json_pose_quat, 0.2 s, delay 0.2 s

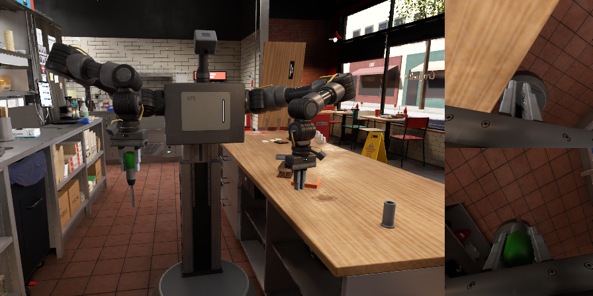R 451 -301 1016, 4 -1 -100, -27 -96 0, 35. L 453 297 911, 0 0 -100, 26 -97 0, 11. Base. Camera 1460 -205 1272, -96 20 -19, 20 98 0
{"right": {"position": [0.451, -0.301, 1.016], "rotation": [0.001, 0.991, -0.135, 0.019], "gripper": 0.035}, "left": {"position": [0.453, 0.297, 0.911], "rotation": [0.001, 0.991, 0.131, 0.000], "gripper": 0.011}, "base": [0.000, 0.000, 0.000]}

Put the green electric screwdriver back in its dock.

{"right": {"position": [0.451, -0.301, 1.017], "gripper": 0.000}, "left": {"position": [0.452, 0.297, 0.911]}, "base": [0.110, 0.000, 0.000]}
